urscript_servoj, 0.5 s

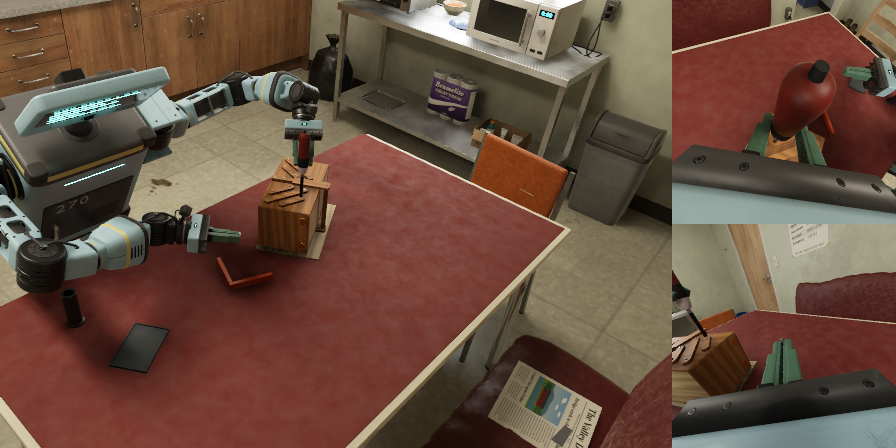R joints 116 6 -103 107 -9 -54 -80, 511 193 210, 67 73 -10, 74 -68 0, 2. L joints 93 100 -46 101 128 -68 -41, 458 490 308, 54 -50 -68, -68 -73 0, 33. Torso joints 360. Base. Camera 1482 -586 1174, -51 63 -59, 73 68 8
servoj([2.0196, 0.1061, -1.7972, 1.8607, -0.1620, -0.9483, -1.4012]) # right
rq_move(251) # right
servoj([1.6177, 1.7440, -0.8104, 1.7561, 2.2330, -1.1896, -0.7186]) # left
rq_move(179) # left
set_torso([0.360])
set_base([0.000, 0.000, 0.0000])

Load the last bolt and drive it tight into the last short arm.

servoj([2.0184, 0.1081, -1.7965, 1.8601, -0.1610, -0.9457, -1.3995]) # right
rq_move(255) # right
servoj([1.6185, 1.7413, -0.8053, 1.7519, 2.2305, -1.1961, -0.7168]) # left
rq_move(203) # left
